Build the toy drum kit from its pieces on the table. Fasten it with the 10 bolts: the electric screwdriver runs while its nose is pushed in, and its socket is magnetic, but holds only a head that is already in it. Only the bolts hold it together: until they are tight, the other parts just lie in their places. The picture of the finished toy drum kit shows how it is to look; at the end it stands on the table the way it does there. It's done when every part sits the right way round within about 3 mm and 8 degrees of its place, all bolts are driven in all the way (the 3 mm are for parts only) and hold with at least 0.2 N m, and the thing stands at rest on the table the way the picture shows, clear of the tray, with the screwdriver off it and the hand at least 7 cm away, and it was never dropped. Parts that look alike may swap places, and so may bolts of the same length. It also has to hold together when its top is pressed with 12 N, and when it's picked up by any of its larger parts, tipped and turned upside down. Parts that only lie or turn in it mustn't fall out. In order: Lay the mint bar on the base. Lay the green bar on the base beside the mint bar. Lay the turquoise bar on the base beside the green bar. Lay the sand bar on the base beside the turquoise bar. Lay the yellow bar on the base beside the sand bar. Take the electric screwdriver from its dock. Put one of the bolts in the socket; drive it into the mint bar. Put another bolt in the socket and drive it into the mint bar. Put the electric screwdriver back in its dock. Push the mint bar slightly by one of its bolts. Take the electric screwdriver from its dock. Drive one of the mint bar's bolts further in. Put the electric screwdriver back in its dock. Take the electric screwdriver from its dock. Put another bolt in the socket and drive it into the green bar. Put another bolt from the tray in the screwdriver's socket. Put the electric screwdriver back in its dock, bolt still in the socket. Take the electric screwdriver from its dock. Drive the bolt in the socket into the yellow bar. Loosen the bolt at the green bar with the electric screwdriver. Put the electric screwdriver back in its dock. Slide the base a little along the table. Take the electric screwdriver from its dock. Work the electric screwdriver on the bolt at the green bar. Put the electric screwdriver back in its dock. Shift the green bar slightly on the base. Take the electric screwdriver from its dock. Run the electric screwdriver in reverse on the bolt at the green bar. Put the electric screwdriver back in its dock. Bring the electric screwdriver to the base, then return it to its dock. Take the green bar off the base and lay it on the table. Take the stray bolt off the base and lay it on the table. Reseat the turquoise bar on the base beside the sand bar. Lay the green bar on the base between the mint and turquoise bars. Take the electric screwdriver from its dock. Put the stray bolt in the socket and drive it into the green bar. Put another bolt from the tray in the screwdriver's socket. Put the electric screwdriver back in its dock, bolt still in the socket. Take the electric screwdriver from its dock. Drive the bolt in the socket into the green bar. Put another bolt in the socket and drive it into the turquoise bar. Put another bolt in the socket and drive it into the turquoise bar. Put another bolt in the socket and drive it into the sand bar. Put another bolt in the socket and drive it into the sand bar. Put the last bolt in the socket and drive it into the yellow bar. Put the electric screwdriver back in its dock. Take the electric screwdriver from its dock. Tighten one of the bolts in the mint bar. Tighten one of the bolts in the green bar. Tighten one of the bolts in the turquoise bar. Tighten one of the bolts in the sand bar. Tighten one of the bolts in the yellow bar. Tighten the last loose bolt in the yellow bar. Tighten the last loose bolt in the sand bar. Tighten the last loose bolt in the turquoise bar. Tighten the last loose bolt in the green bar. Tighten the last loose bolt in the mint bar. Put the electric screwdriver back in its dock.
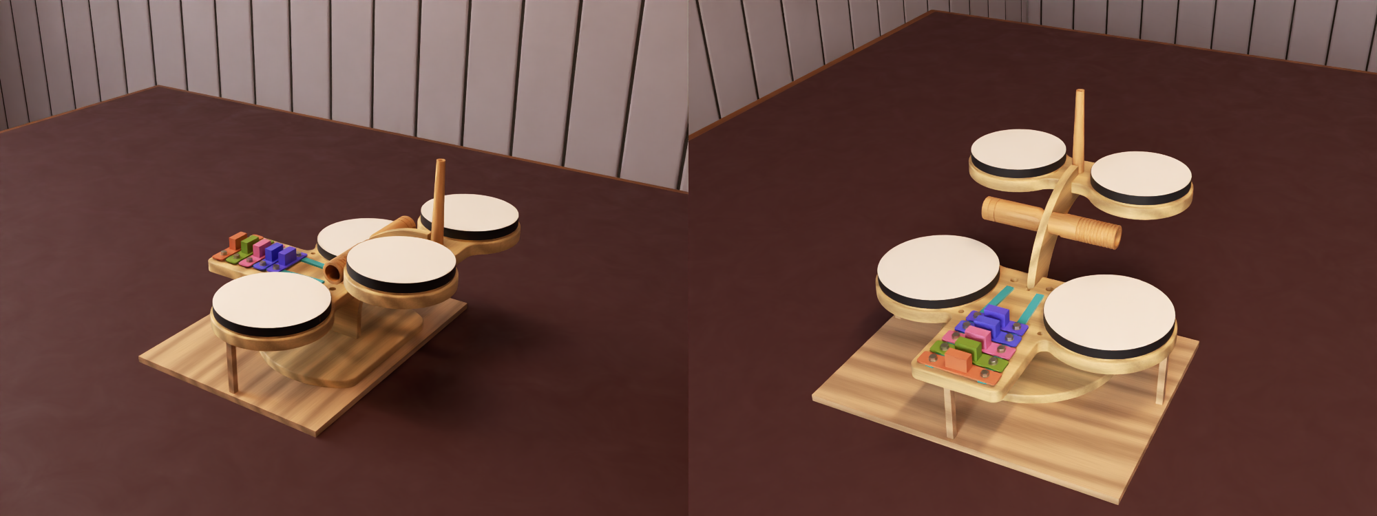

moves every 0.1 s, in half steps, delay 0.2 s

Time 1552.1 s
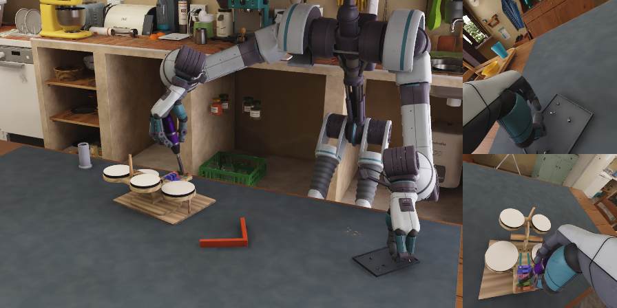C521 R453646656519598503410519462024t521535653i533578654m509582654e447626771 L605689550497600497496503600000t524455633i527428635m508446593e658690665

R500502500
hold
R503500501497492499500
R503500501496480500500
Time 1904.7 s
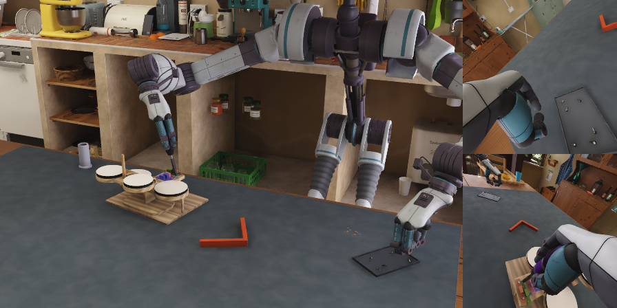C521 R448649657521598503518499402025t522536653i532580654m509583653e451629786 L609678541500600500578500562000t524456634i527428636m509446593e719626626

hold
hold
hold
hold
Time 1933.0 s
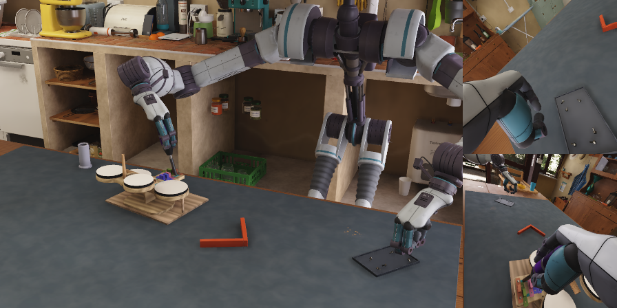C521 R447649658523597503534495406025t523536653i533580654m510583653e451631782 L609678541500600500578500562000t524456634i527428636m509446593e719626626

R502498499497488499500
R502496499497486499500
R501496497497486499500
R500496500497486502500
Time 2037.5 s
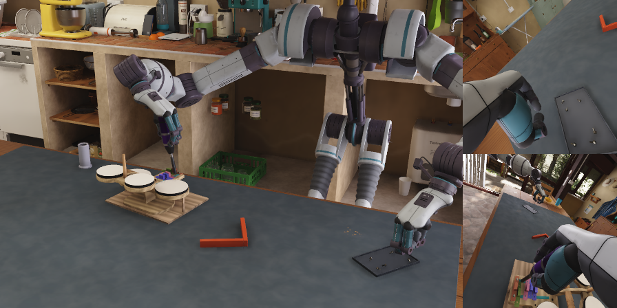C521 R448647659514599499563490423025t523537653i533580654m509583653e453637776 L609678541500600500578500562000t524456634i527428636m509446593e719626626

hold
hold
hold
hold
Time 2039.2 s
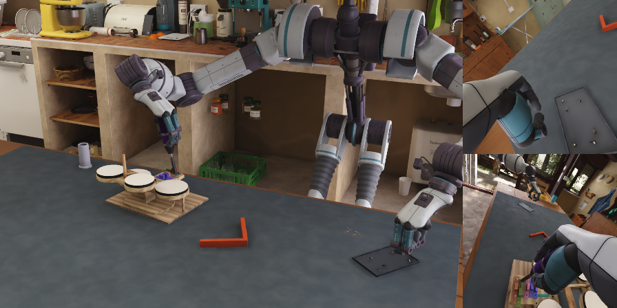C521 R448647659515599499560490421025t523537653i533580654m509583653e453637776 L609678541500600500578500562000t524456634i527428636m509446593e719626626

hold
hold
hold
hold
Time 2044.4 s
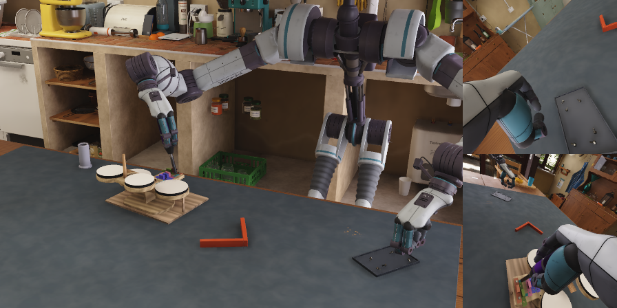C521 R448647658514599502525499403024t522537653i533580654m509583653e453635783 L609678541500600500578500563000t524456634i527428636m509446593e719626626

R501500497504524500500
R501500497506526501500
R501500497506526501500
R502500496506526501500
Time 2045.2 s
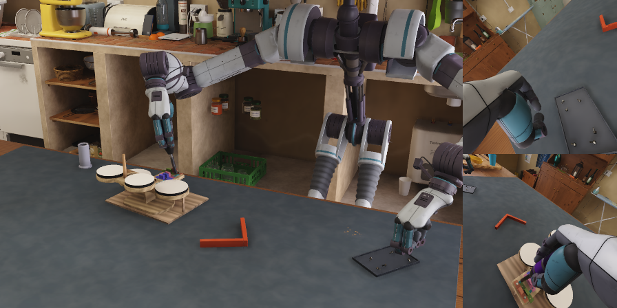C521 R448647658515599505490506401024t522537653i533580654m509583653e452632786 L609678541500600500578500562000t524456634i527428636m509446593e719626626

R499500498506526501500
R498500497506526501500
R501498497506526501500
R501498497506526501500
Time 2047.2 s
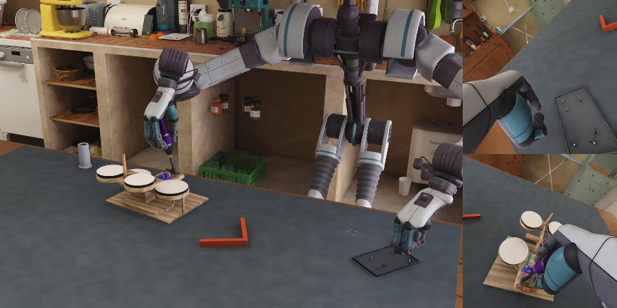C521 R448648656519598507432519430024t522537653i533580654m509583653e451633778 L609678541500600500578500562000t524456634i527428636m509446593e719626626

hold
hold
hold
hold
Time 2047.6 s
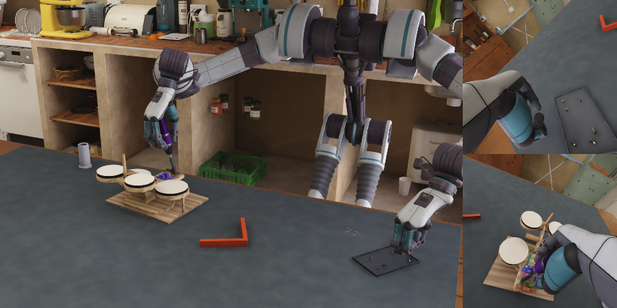C521 R448648656519598507432519429024t522537653i533580654m509583653e450631779 L609678541500600500578500563000t524456634i527428636m509446593e719626626

hold
hold
hold
hold
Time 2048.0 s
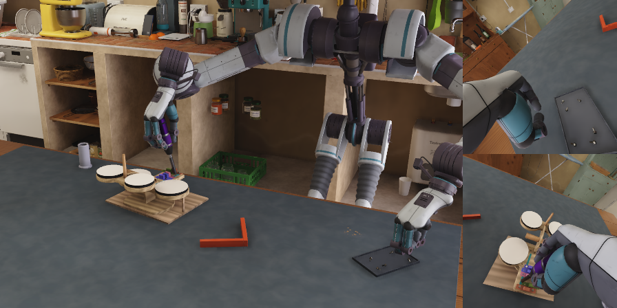C521 R448648656519598507432519429024t522537653i533580654m509583653e450631779 L609678541500600500578500562000t524456634i527428636m509446593e719626626

hold
hold
hold
hold
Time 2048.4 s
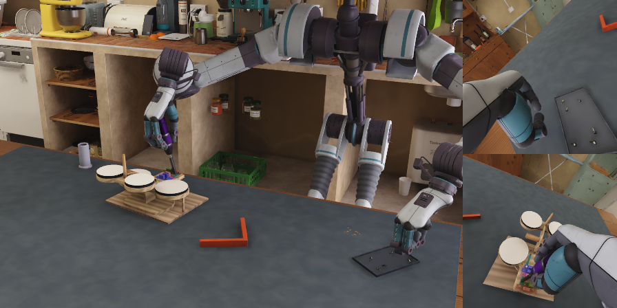C521 R448648656519598507432519429024t522537653i533580654m509583653e450631779 L609678541500600500578500562000t524456634i527428636m509446593e719626626

hold
Ri499491497
hold
hold
Ri498492498
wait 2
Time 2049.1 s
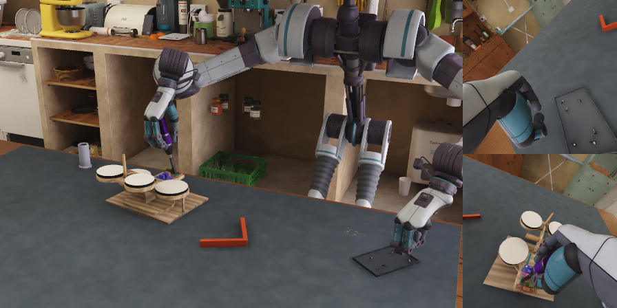C521 R448648656519598507432519429024t522537653i533580654m509583653e450631779 L609678541500600500578500562000t524456634i527428636m509446593e719626626

hold
hold
hold
hold
hold
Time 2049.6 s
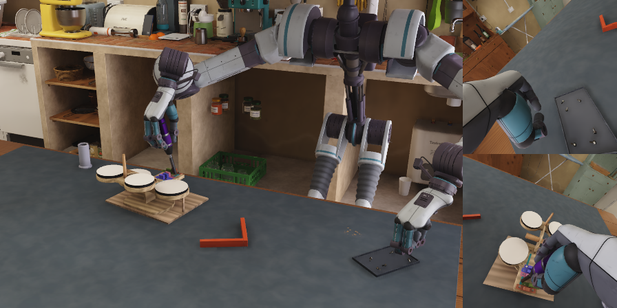C521 R448648656519598507432519429024t522537653i533580654m509583653e450631779 L609678541500600500578500562000t524456634i527428636m509446593e719626626

hold
hold
hold
hold
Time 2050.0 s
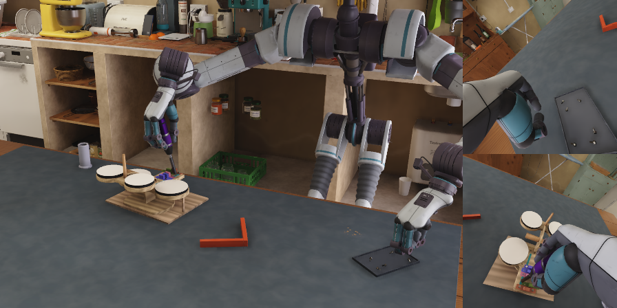C521 R448648656519598507432519429024t522537653i533580654m509583653e450631779 L609678541500600500578500562000t524456634i527428636m509446593e719626626

hold
hold
hold
hold
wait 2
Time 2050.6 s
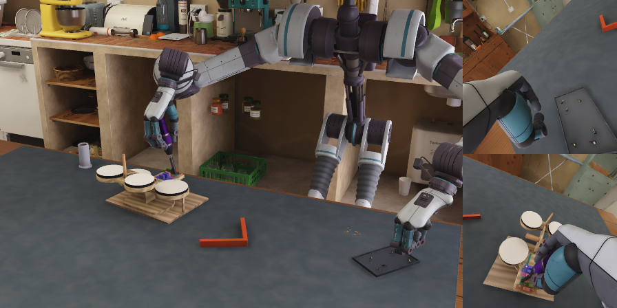C521 R448648656519598507432519429024t522537653i533580654m509583653e450631779 L609678541500600500578500562000t524456634i527428636m509446593e719626626

hold
hold
hold
hold
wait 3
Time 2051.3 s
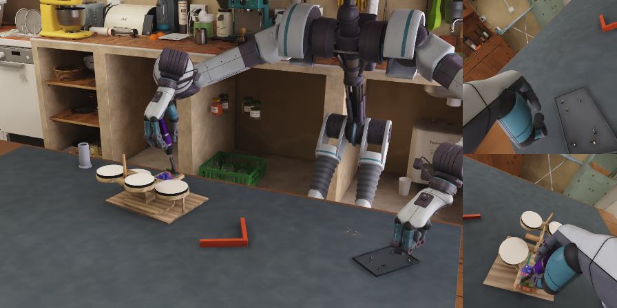C521 R448648656519598507432519429024t522537653i533580654m509583653e450631779 L609678541500600500578500562000t524456634i527428636m509446593e719626626

hold
hold
hold
hold
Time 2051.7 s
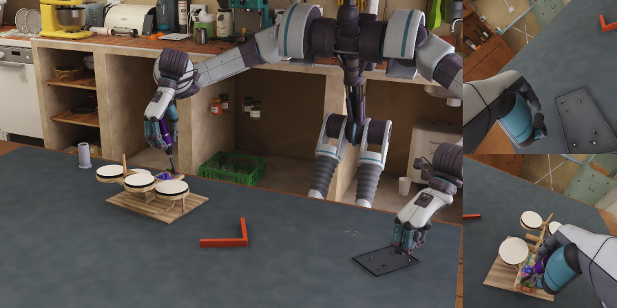C521 R448648656519598507432519429024t522537653i533580654m509583653e450631779 L609678541500600500578500562000t524456634i527428636m509446593e719626626

hold
hold
hold
hold
Rt500526491
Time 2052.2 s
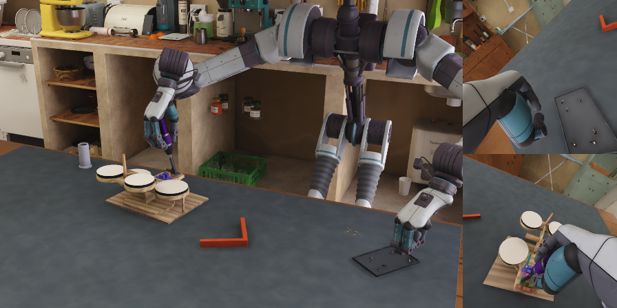C521 R448648656519598507432519429024t522537653i533580654m509583653e450631779 L609678541500600500578500562000t524456634i527428636m509446593e719626626

hold
hold
hold
hold
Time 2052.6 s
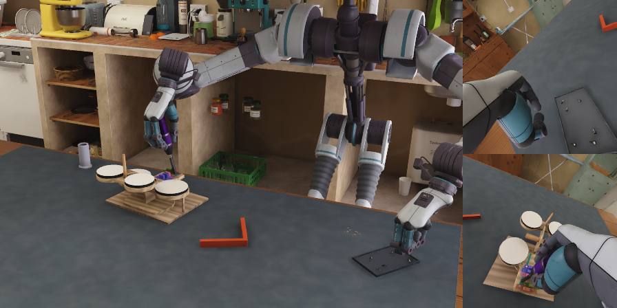C521 R448648656519598507432519429024t522537653i533580654m509583653e450631779 L609678541500600500578500562000t524456634i527428636m509446593e719626626

hold
hold
hold
hold
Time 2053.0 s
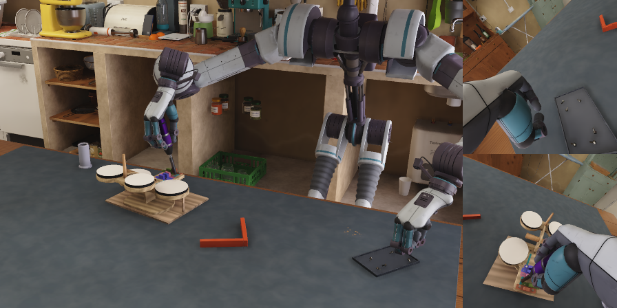C521 R448648656519598507432519429024t522537653i533580654m509583653e450631779 L609678541500600500578500562000t524456634i527428636m509446593e719626626

hold
hold
hold
hold
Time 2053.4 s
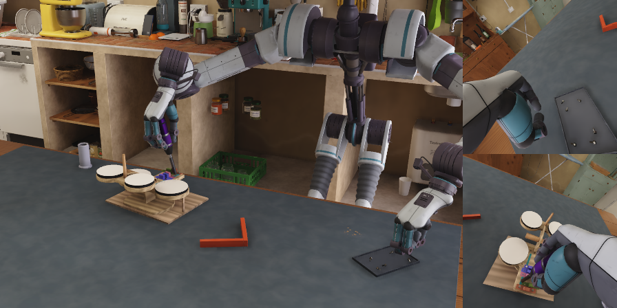C521 R448648656519598507432519429024t522537653i533580654m509583653e450631779 L609678541500600500578500562000t524456634i527428636m509446593e719626626

hold
hold
hold
hold
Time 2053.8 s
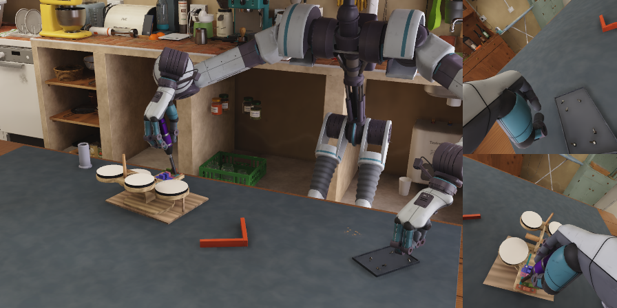C521 R448648656519598507432519429024t522537653i533580654m509583653e450631779 L609678541500600500578500562000t524456634i527428636m509446593e719626626

hold
hold
hold
hold
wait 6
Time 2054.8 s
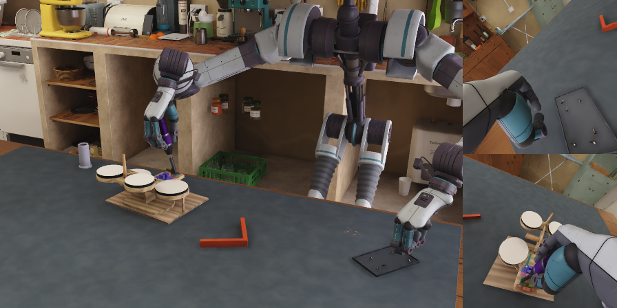C521 R448648656519598507432519429024t522537653i533580654m509583653e450631779 L609678541500600500578500562000t524456634i527428636m509446593e719626626

hold
hold
hold
hold
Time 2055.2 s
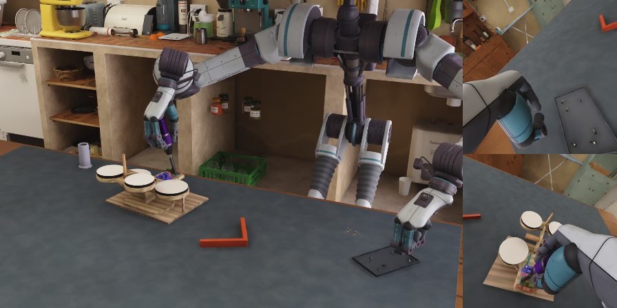C521 R448648656519598507432519429024t522537653i533580654m509583653e450631779 L609678541500600500578500562000t524456634i527428636m509446593e719626626

hold
hold
hold
hold
hold
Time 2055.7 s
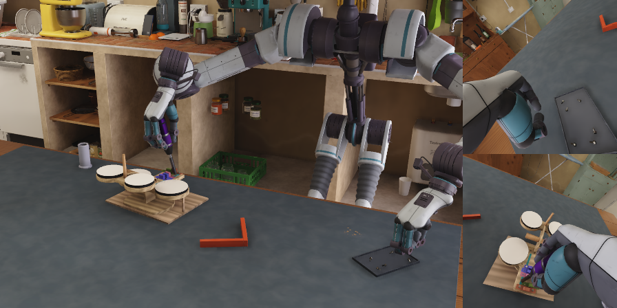C521 R448648656519598507432519429024t522537653i533580654m509583653e450631779 L609678541500600500578500562000t524456634i527428636m509446593e719626626

hold
hold
hold
hold
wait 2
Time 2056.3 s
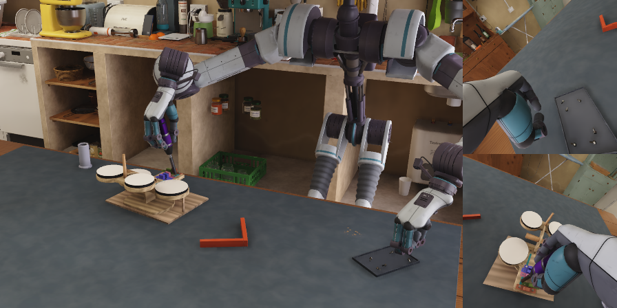C521 R448648656519598507432519429024t522537653i533580654m509583653e450631779 L609678541500600500578500562000t524456634i527428636m509446593e719626626

hold
hold
hold
hold
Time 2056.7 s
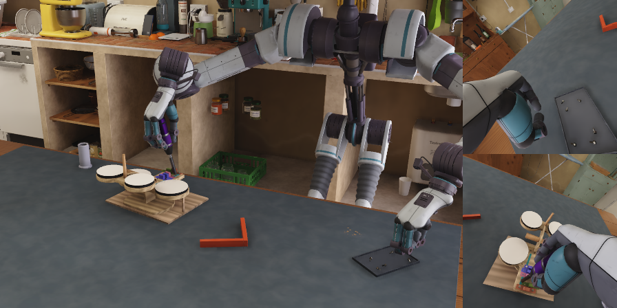C521 R448648656519598507432519429024t522537653i533580654m509583653e450631779 L609678541500600500578500562000t524456634i527428636m509446593e719626626

hold
hold
hold
hold
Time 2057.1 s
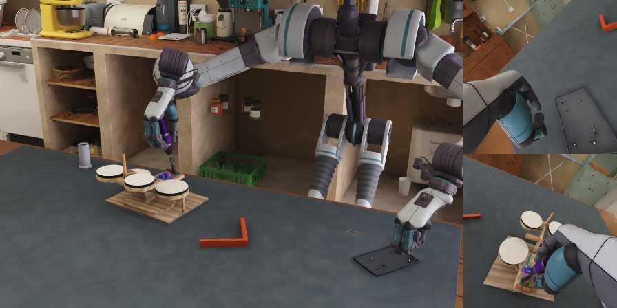C521 R448648656519598507432519429024t522537653i533580654m509583653e450631779 L609678541500600500578500562000t524456634i527428636m509446593e719626626

hold
hold
hold
hold
hold
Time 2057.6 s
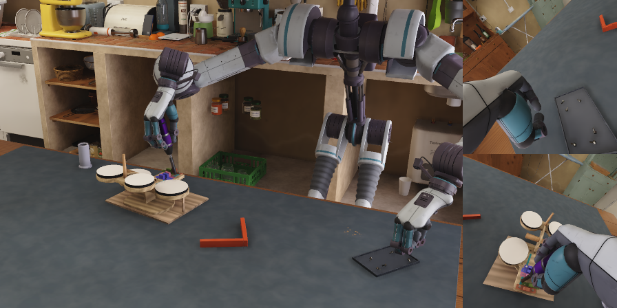C521 R448648656519598507432519429024t522537653i533580654m509583653e450631779 L609678541500600500578500562000t524456634i527428636m509446593e719626626

hold
hold
hold
hold
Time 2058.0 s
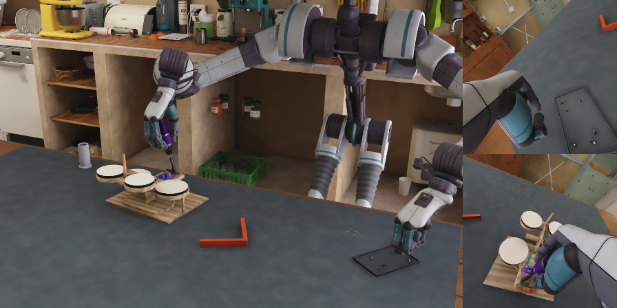C521 R448648656519598507432519429024t522537653i533580654m509583653e450631779 L609678541500600500578500562000t524456634i527428636m509446593e719626626

hold
hold
hold
hold
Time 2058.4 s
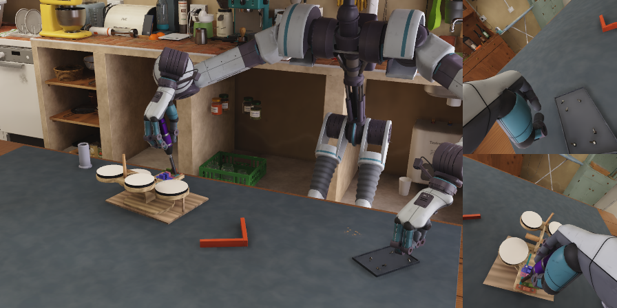C521 R448648656519598507432519429024t522537653i533580654m509583653e450631779 L609678541500600500578500562000t524456634i527428636m509446593e719626626

R500498500
hold
hold
R501500502
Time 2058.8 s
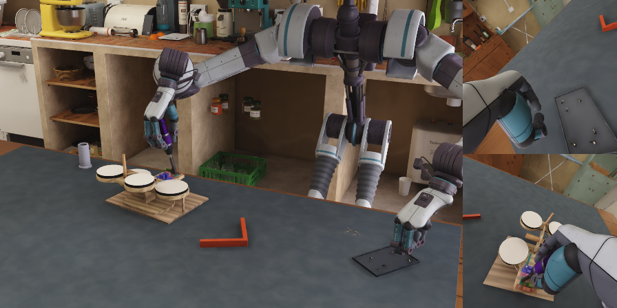C521 R448648656520598507432519429024t522537653i533580654m509583653e450631779 L609678541500600500578500563000t524456634i527428636m509446593e719626626

R501500502498492501500
R503498501496482500500
R503498501496476500500
R501500502494476499500
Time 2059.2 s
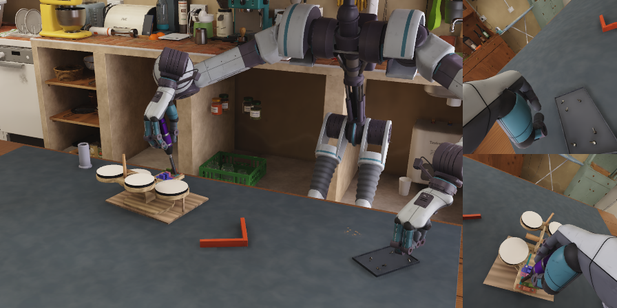C521 R448648657519598507434518427024t522537653i533580654m509583653e450630780 L609678541500600500578500562000t524456634i527428636m509446593e719626626

R502500503494476499500
R502500503494476499500
R502500503494476499500
R499500503494476499500
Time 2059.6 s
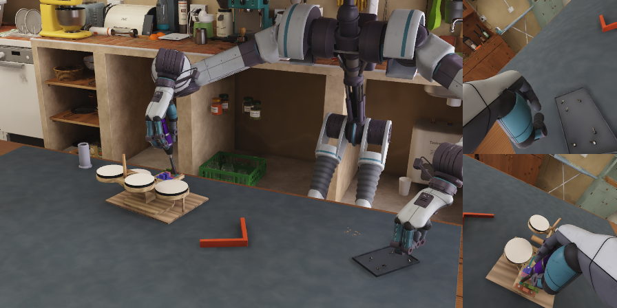C521 R448647657518598507449515416024t522537653i533580654m509583653e450629784 L609678541500600500578500562000t524456634i527428636m509446593e719626626

R499500503496474500500
R501498502496474500500
R501498502494476499500
R500500500494476499500
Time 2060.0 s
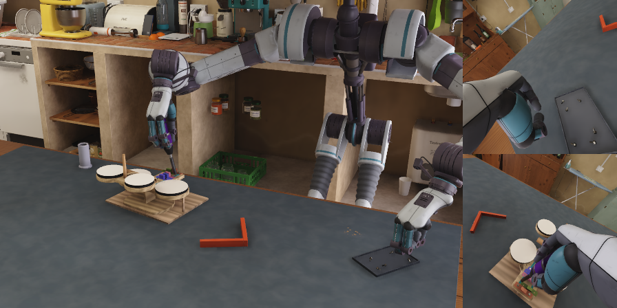C521 R448647657516598506465512407024t522537653i533580654m509583653e451628787 L609678541500600500578500562000t524456634i527428636m509446593e719626626

R501500502494476499500
R503498501493476500500
R504496502493476500500
R502498503496476500500
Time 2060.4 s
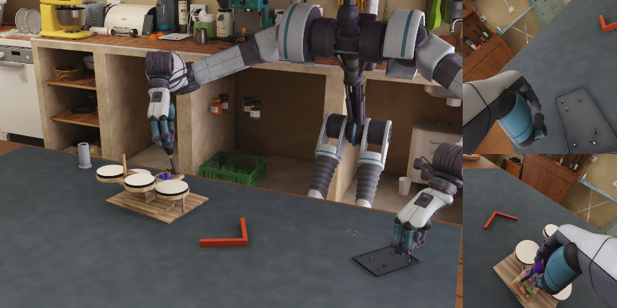C521 R448648657516599505482508402024t522537653i533580654m509583653e451629788 L609678540500600500578500562000t524456634i527428636m509446593e719626626

R500500504496474500500
R499502503494474499500
R499502503494476499500
R499502503496476500500
